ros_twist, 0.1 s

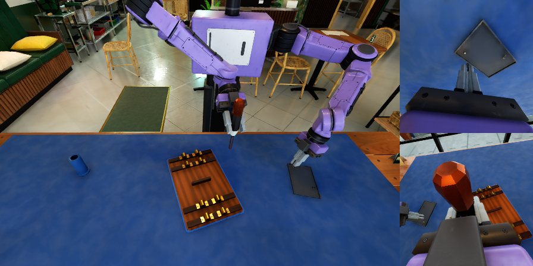R 515 30 231, 82 22 -53, 26 -97 0, 35. L 492 297 60, 11 -21 -97, 90 43 1, 3. Base. Camera 989 -58 634, -74 -5 -68, -9 100 2

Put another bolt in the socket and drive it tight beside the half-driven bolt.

right_twist: {linear: {x: 0.000, y: 0.000, z: 0.000}, angular: {x: 0.00, y: 0.00, z: 0.00}}
right_gripper: {position: 0.026}
left_twist: {linear: {x: -0.003, y: -0.065, z: 0.007}, angular: {x: -0.25, y: -0.41, z: -1.05}}
left_gripper: {position: 0.005}
cmd_vel: {linear: {x: 0.000, y: 0.000}, angular: {z: 0.00}}
